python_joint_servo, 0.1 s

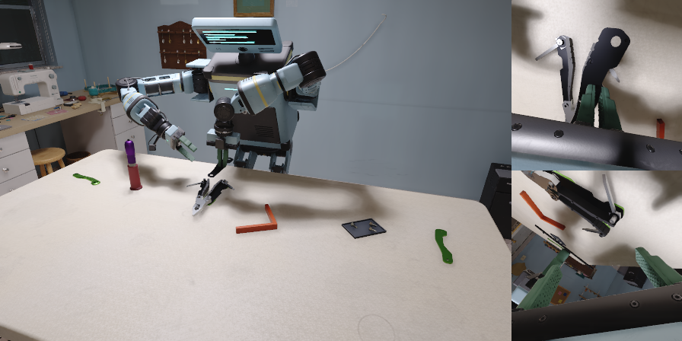R joints 113 59 -100 117 -56 37 -108, 445 -110 130, 0 81 -59, -61 -46 -64, 107. L joints 142 15 -121 98 -64 59 -104, 484 38 125, -5 -10 -99, -13 99 -10, 7. Torso joints 376. Base. Camera 1523 535 601, -86 -30 -40, -33 94 0
right.servo_j([1.975, 1.025, -1.740, 2.040, -0.985, 0.640, -1.892])
right.gripper.move(0.107)
left.servo_j([2.476, 0.269, -2.120, 1.704, -1.120, 1.033, -1.810])
left.gripper.move(0.007)
torso.move(0.376)
base.move(0.000, 0.000, 0.000)

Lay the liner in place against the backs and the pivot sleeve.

right.servo_j([2.010, 1.031, -1.818, 2.064, -1.049, 0.620, -1.668])
right.gripper.move(0.110)
left.servo_j([2.481, 0.229, -2.188, 1.692, -1.191, 1.038, -1.732])
left.gripper.move(0.000)
